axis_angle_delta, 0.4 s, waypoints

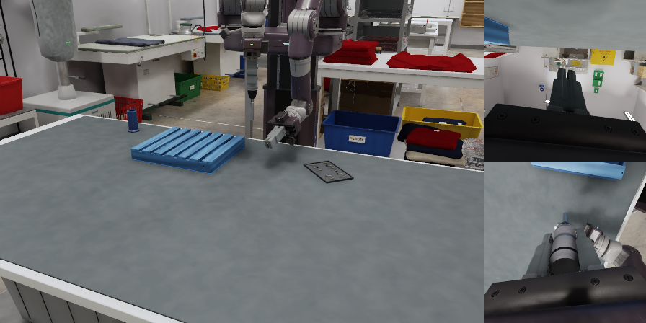R 464 53 289, 0 0 -100, -95 -30 0, 34. L 473 116 94, 93 -19 -32, 24 96 12, 2. Base. Camera 1628 515 532, -85 -36 -38, -39 92 0

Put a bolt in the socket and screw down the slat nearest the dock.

right position: -0.8 4.8 -0.8; rotation: 0.03 -0.01 1.00 8.5; gripper: 0.0
left position: -2.1 -2.3 1.9; rotation: -0.74 -0.66 -0.13 12.8; gripper: 0.0
base: 0.0 0.0 0.0
